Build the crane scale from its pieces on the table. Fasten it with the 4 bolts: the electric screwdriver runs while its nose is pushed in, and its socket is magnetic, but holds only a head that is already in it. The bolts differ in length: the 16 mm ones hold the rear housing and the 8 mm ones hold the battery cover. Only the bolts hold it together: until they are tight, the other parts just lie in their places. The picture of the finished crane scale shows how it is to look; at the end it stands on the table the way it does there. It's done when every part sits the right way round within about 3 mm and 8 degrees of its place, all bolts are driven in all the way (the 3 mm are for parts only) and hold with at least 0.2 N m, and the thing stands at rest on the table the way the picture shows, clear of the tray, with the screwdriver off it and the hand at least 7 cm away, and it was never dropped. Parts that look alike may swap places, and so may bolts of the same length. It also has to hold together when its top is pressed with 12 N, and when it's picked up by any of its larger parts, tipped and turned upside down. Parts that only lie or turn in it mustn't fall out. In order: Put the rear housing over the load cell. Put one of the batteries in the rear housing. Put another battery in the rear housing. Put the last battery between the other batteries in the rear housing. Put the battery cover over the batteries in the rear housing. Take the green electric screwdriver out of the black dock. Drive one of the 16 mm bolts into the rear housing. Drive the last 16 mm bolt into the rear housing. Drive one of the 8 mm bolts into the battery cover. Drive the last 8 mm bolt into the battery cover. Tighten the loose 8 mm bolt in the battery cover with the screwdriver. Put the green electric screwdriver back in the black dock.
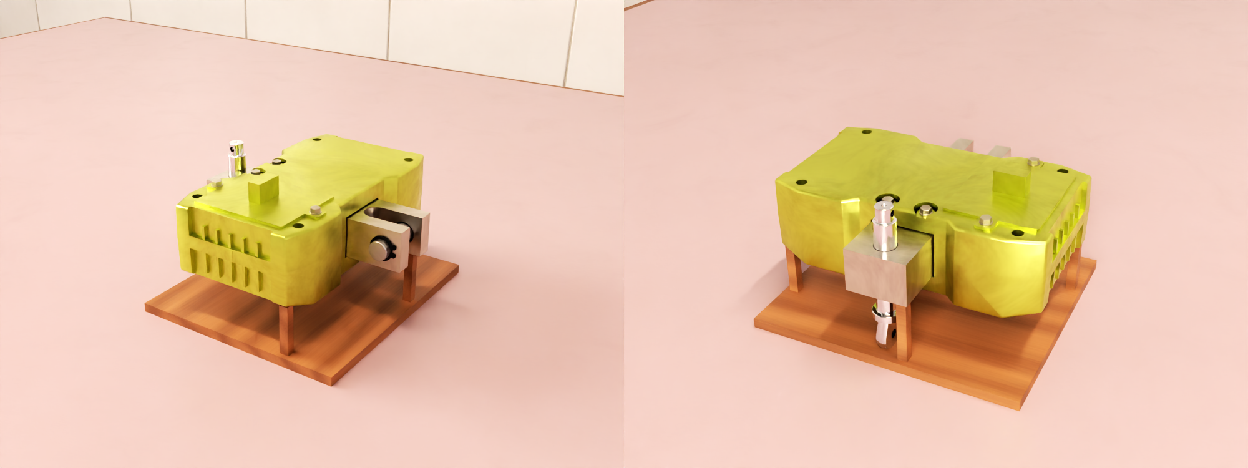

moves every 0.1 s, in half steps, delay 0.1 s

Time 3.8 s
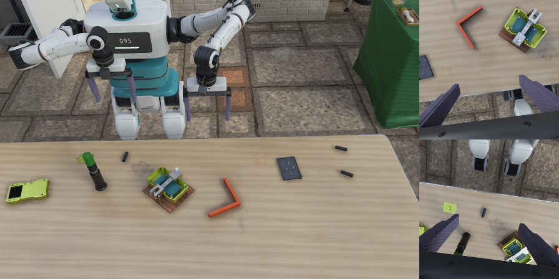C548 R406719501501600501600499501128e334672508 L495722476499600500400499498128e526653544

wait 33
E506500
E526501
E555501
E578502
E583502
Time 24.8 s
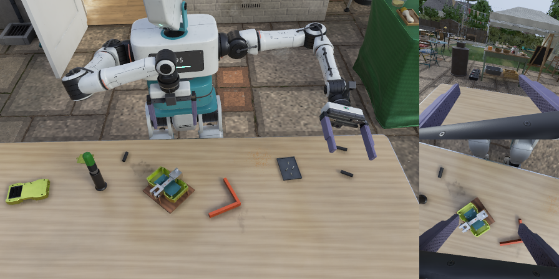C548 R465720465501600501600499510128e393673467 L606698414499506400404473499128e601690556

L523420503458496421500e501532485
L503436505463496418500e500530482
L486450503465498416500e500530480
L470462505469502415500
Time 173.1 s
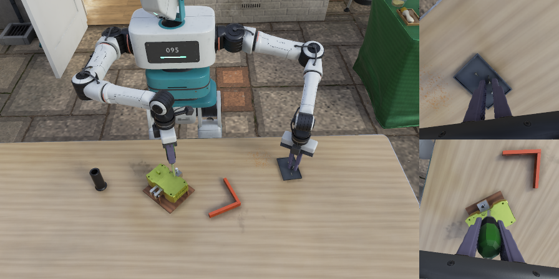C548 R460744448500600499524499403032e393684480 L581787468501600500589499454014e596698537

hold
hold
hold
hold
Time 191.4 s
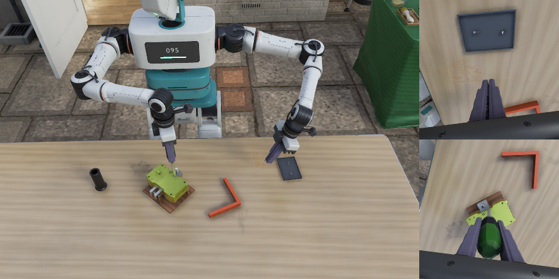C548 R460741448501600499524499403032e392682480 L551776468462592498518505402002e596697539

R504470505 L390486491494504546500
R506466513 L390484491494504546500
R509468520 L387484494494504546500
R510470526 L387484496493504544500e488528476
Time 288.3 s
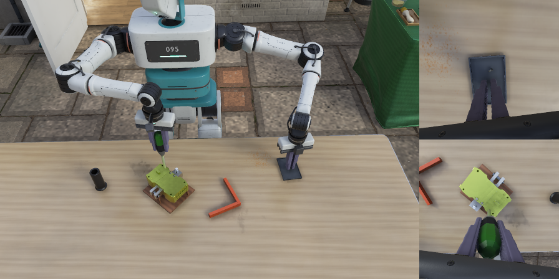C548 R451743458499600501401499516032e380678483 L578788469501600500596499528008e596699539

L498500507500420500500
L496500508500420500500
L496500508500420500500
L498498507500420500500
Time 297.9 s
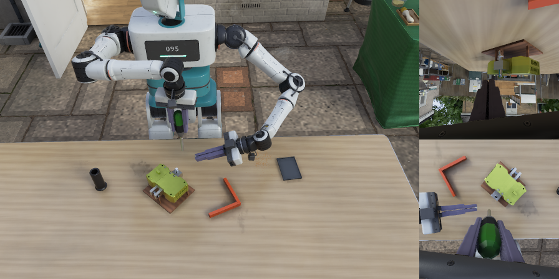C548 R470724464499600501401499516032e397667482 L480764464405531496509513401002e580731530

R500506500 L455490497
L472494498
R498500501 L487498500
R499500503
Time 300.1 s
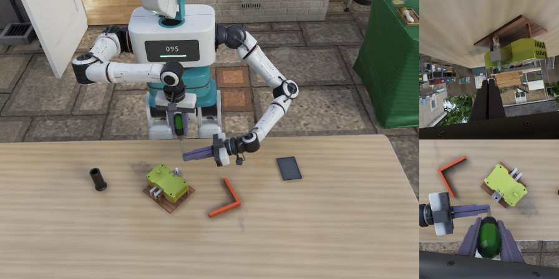C548 R469727463499600501401499515032e397669482 L470762463404527495505500400002e575736528

R500506500 L500498500
R500504500
R500504500
hold
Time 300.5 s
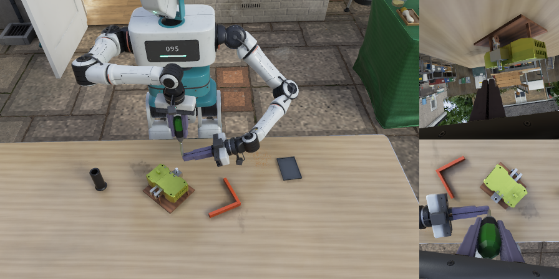C548 R469729462499600501401499515032e397670481 L470762463404527495505500400002e575736528

R500502500 L500498500500500500500
R500502500 L500498500
hold
hold
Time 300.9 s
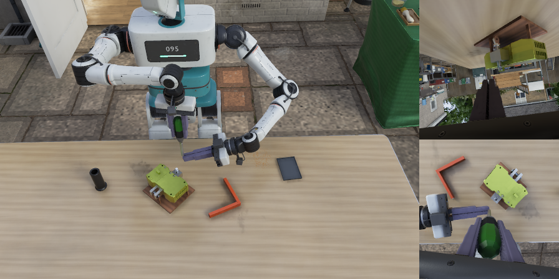C548 R469729462500600501401499516032e397670481 L470762463404527495505501400002e575735528

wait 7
R503498501
R505496503498498501500
R503498503500480500500
R500498500499460498500
R497500499501452497500
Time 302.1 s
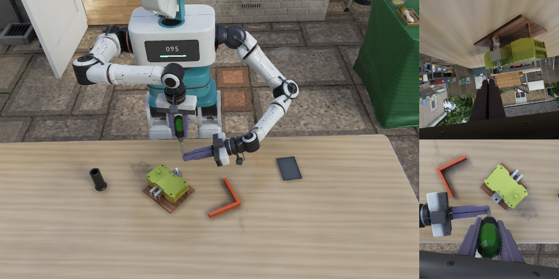C548 R469729463499600500400499509032e398670481 L470762463404527495505500400002e575735527

R497500499502450499500
R500500500500450500500
R500498500500450500500
R499496498499450498500
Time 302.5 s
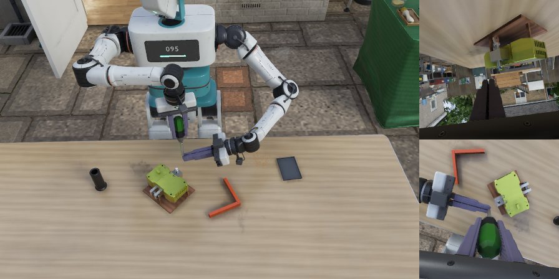C548 R469730463499600500404499472032e397671481 L470762463404527495505500400002e575736528

R499498498499450498500
R500498500500450500500
R500496500500450500500
R500496500500450500500
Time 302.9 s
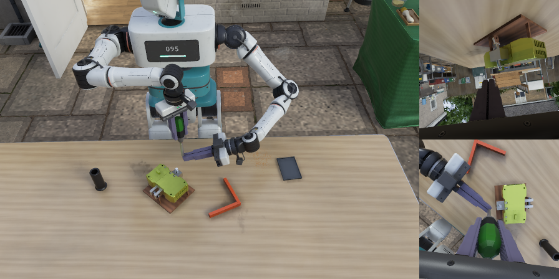C548 R469730463500600501422500437032e397673481 L470762462404527495505501400001e575736528

R500496500499450498500
R500498500499450498500
R500498500500450500500
R502498499500450500500
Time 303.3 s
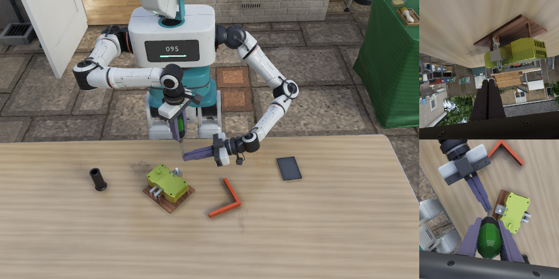C548 R468730462500600500451500413032e397674480 L470762463404527495505501400001e575736528

R500498500500450500500
R500496500499450498500
R499496498499454498500
R501498497500478500500
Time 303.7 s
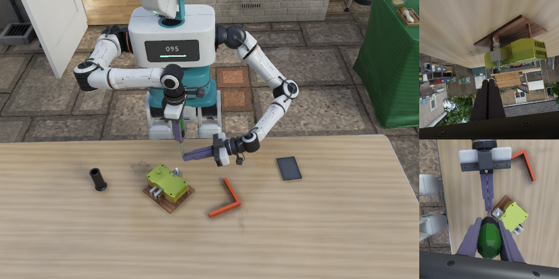C548 R468730462500600500488500401032e397675480 L470762463404527495505501400001e575736528

R502500499500506500500
R503500501500520500500
R501498502497522499500
R500498500497516499500
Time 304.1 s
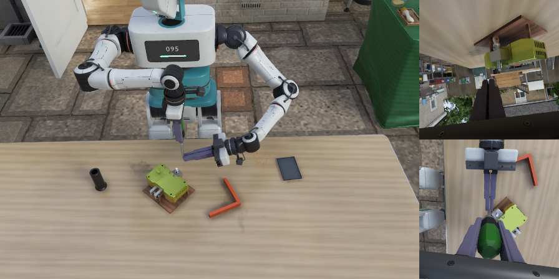C548 R469730462500600501491501400032e398675480 L470762463404527495505501400002e575736528

hold
hold
hold
hold
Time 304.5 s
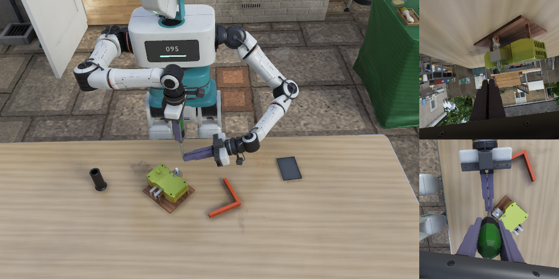C548 R468730462500600500484500401032e397675480 L470762463404527495505501400002e575736528

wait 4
R500498500
R500496500
R500496500500516500500
R502496499500538500500
R503498501499548498500
R501498502499550498500
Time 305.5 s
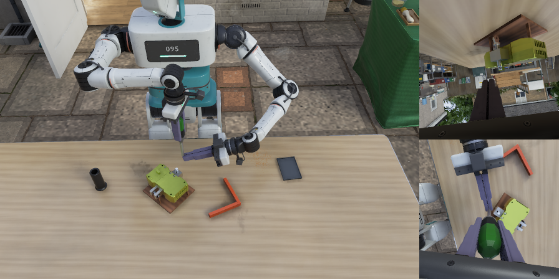C548 R469729462500600500466500406032e398674480 L470762463404527495505501400001e575736528

R501498502500550500500
R501498502500548500500
R501500502500524500500
R500500500499494498500
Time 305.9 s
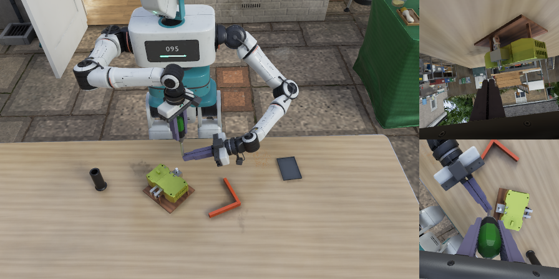C548 R469730463500600500436500424032e397673481 L470762463404527495505501400001e575736528

R500502500500480500500
R500502500500478500500
R500502500500484500500
hold
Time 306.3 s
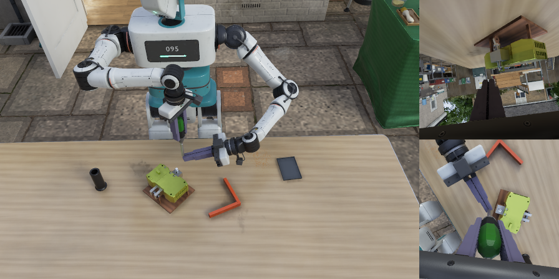C548 R469730463500600500446500416032e397674480 L470762463404527495505501400001e575736528

hold
R500500500
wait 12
L500498500500500500514
L500498500500500500508
hold
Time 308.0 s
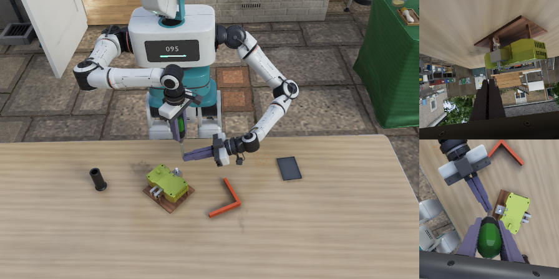C548 R469730463500600500447500415032e397674480 L470762463404528495505501400002e575735527

hold
hold
hold
L500502500500500500497
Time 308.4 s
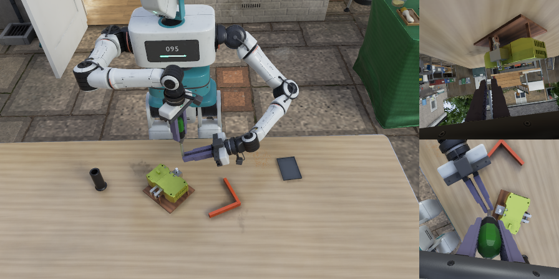C548 R469730462500600500447500415032e397674480 L469762463404527495505500400010e575735527

hold
L503502501
L509498503
R498496501 L520494504
R491494497 L539488504501500497500
R481492492 L557480507501500491540
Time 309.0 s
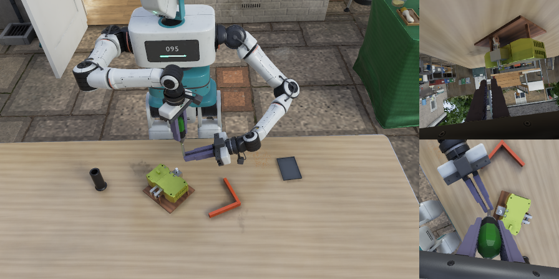C548 R469730463502600500447501415032e396674480 L471761463404527495505501400009e576735528

R466498479 L568470510500500475540
R450506468 L575462512501502458540
R432512459 L577456511502502447540
R424512453 L580454513503502442539
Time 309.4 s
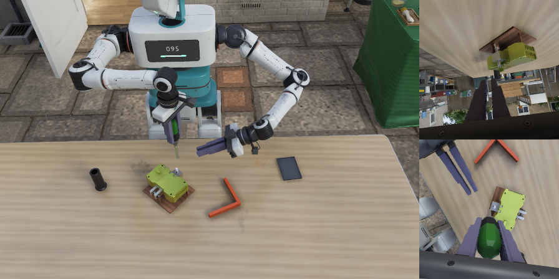C548 R462730458500600500447500415032e392675481 L486755465411545495505500400021e586722531

R422510451 L581450512502500441500
R426510452499500503500 L581448510504500440500
R440518462 L583448509504500440500
R456526474 L585450511504502440500
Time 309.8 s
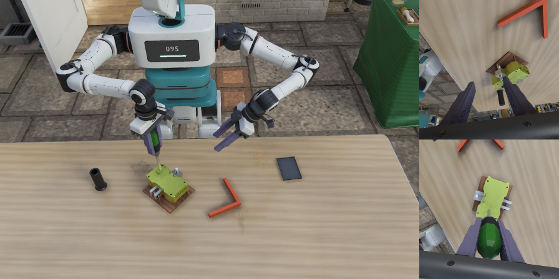C548 R445733448500600500447500415032e380677483 L504744467439579496506500400060e590706527

R475526487 L584448513503502442500
R492520494 L580448513503502444500
R500510500 L566454510504502453500e481454460
L552464506502500461500e485452471
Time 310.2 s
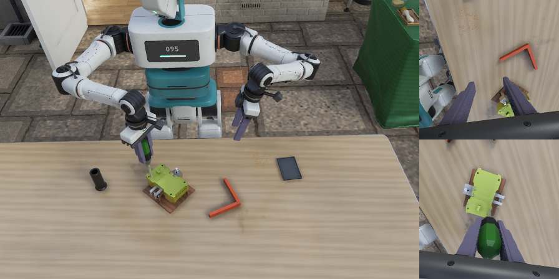C548 R439739444499600500447499415032e377680483 L522732470478598498505499400060e587697517

L537476505502500472500
L525486505503502484500e495478491
L513494502502502493500
hold
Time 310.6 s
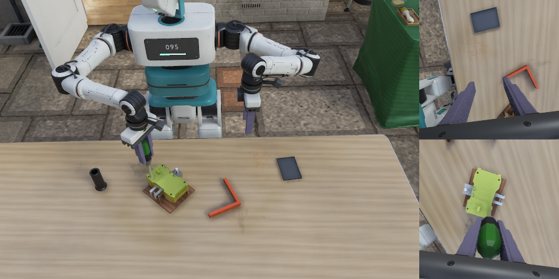C548 R439740444499600500447499415032e376679483 L531726471499600499505499400060e585689514

hold
hold
hold
hold
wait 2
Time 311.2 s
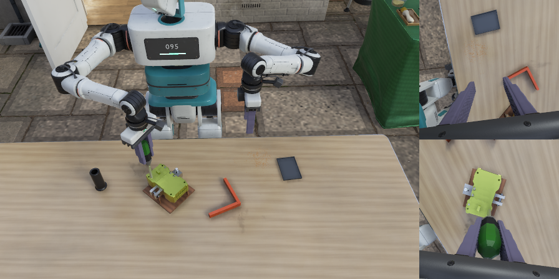C548 R439740444499600500447499415032e376679483 L532726471500600499505499400060e585689514

hold
hold
hold
hold
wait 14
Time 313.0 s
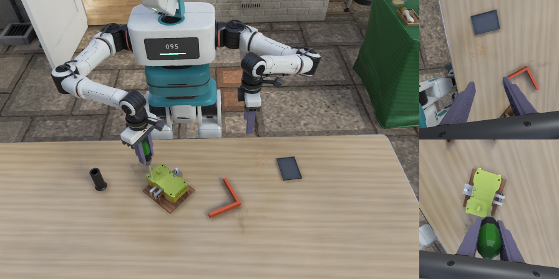C548 R439740444499600500447499415032e376679483 L532726471500600499505499400060e585689514

hold
hold
hold
hold
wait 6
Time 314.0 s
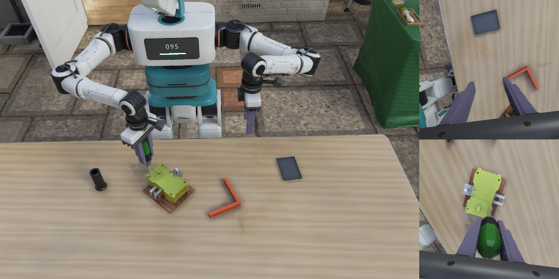C548 R439740444499600500447499415032e376679483 L532726471500600499505499400060e585689514

hold
hold
hold
hold
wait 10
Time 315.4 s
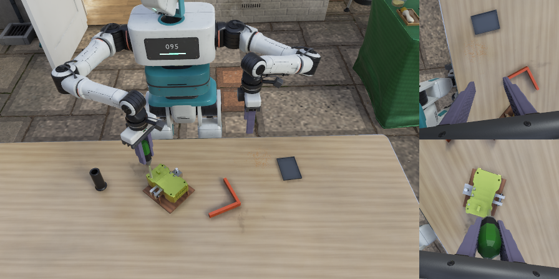C548 R439740444499600500447499415032e376679483 L532726471500600499505499400060e585689514

hold
hold
hold
hold
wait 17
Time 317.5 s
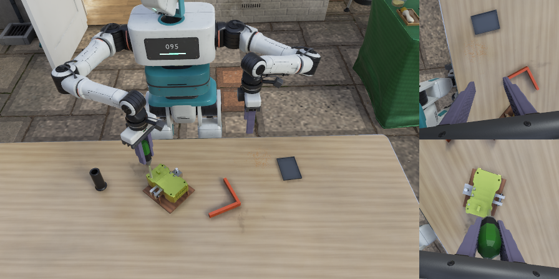C548 R439740444499600500447499415032e376679483 L532726471500600499505499400060e585689514

hold
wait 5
R496498501
R493498504
hold
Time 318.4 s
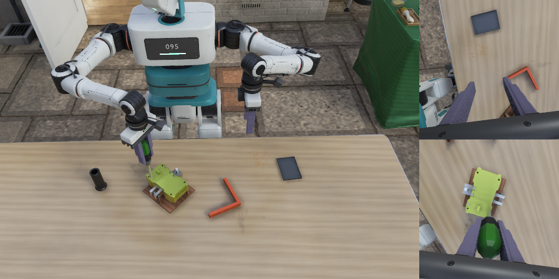C548 R438740444499600499447499415032e376679483 L532726471500600499505499400060e585689514

R501496502502500499500
hold
R500498500500500500500
hold
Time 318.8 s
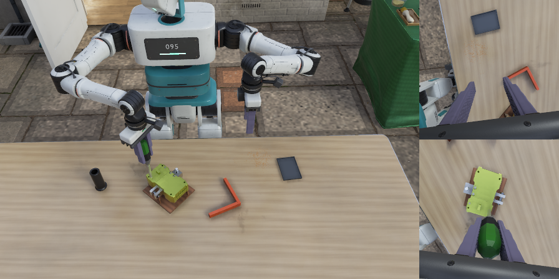C548 R438739445500600500447500415032e376679484 L532726471500600499505499400060e585689514

hold
hold
hold
hold
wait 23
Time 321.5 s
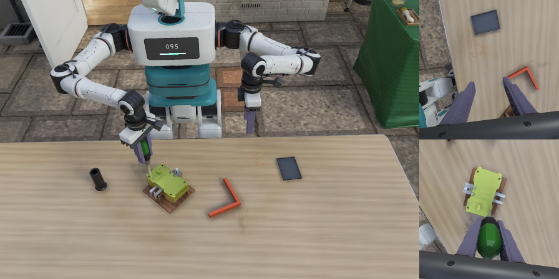C548 R438739445500600500447500415032e375679484 L532726471500600499505499400060e585689514

hold
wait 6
R500500500
R498502501
R498504501
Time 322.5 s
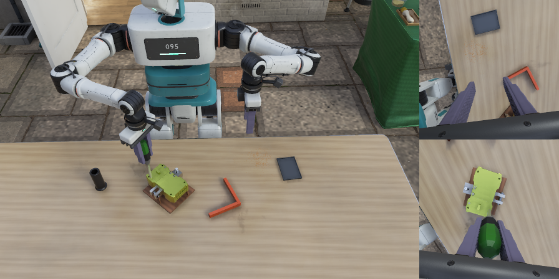C548 R438740445500600500447500415032e375679484 L532726471500600499505499400060e585689514

R499504503
R499504503
R501504502
hold
